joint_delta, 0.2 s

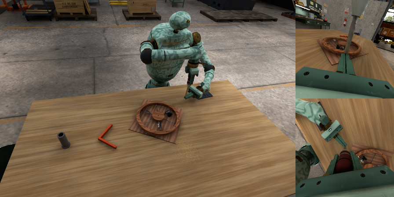R joints 122 35 -92 103 -108 107 -32, 506 -121 998, 4 10 -99, 91 -41 -1, 35. L joints 55 20 -64 89 -68 35 -86, 504 -112 842, 7 -99 -9, -100 -7 0, 1. Torso joints 213. Base. Camera 1128 -873 1631, -62 41 -66, 50 86 6

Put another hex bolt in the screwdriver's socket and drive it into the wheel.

R500501497498504498468490 L499500501500501501498499
